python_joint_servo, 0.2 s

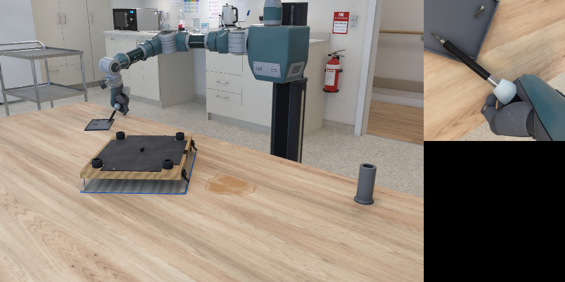R joints 90 67 -105 70 -89 95 -118, 449 -467 23, -56 45 -70, 20 -74 -64, 0, tips 35 64 103, 20 38 67, 5 37 67, -9 33 63, -22 32 59. Torso joints 577. Base. Camera 1442 988 472, -68 -66 -32, -69 72 -1
arm.servo_j([1.566, 1.170, -1.831, 1.215, -1.559, 1.658, -2.061])
arm.gripper.move(0.000)
arm.move_thumb(0.035, 0.064, 0.103)
arm.move_index(0.020, 0.038, 0.067)
arm.move_middle(0.005, 0.037, 0.067)
arm.move_ring(-0.009, 0.033, 0.063)
arm.move_little(-0.022, 0.032, 0.059)
torso.move(0.577)
base.move(0.000, 0.000, 0.000)

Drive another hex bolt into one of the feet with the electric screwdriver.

arm.servo_j([1.565, 1.158, -1.830, 1.211, -1.565, 1.654, -2.061])
arm.move_thumb(0.034, 0.065, 0.102)
arm.move_index(0.021, 0.046, 0.058)
arm.move_middle(0.005, 0.045, 0.061)
arm.move_ring(-0.011, 0.042, 0.055)
arm.move_little(-0.022, 0.040, 0.048)
